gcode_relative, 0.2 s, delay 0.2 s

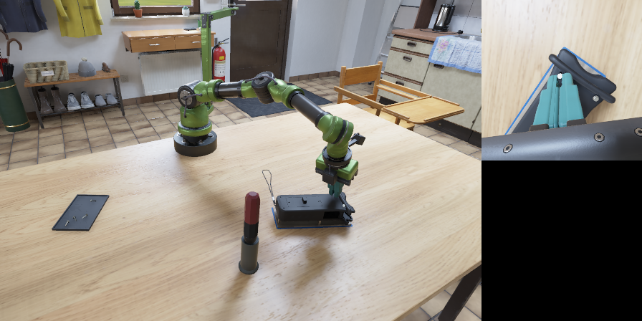R 532 -251 84, 15 30 -94, 91 -42 1, 4. Camera 453 -982 584, -22 83 -52, 96 28 3

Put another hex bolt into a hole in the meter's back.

G91 G1 X0.0 Y0.0 Z0.0 A0.0 B0.0 C0.0 S0.0
